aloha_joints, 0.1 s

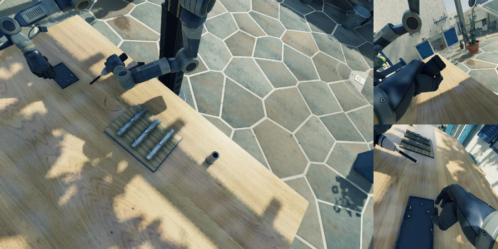R joints 36 43 -40 45 66 -84 -78, 514 -241 57, -20 8 -98, 37 93 1, 1, tips 18 35 107, 18 59 108, 6 43 74, -10 40 66, -21 39 60. L joints 6 2 -31 78 67 -83 -81, 252 -85 62, -33 -39 -86, 10 89 -44, 0, tips 36 -65 102, 20 -35 71, 6 -34 71, -9 -30 67, -21 -29 66. Torso joints 659. Base. Camera 662 555 907, -42 -15 -89, -63 76 17
[0.111, 0.035, -0.544, 1.367, 1.171, -1.440, -1.414, 0.00, 0.036, -0.065, 0.102, 0.020, -0.035, 0.071, 0.006, -0.034, 0.071, -0.009, -0.030, 0.067, -0.021, -0.029, 0.066, 0.629, 0.743, -0.706, 0.780, 1.147, -1.472, -1.364, 0.01, 0.018, 0.035, 0.107, 0.018, 0.059, 0.108, 0.006, 0.043, 0.074, -0.010, 0.040, 0.066, -0.021, 0.039, 0.060, 0.659, 0.000, 0.000, 0.000]

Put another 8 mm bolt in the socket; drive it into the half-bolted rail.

[0.111, 0.032, -0.544, 1.375, 1.165, -1.440, -1.413, 0.00, 0.034, -0.074, 0.097, 0.021, -0.043, 0.056, 0.005, -0.043, 0.057, -0.011, -0.041, 0.051, -0.023, -0.040, 0.044, 0.629, 0.742, -0.707, 0.781, 1.147, -1.472, -1.364, 0.02, 0.018, 0.035, 0.106, 0.018, 0.059, 0.108, 0.006, 0.043, 0.074, -0.010, 0.040, 0.065, -0.021, 0.039, 0.060, 0.659, 0.000, 0.000, 0.000]
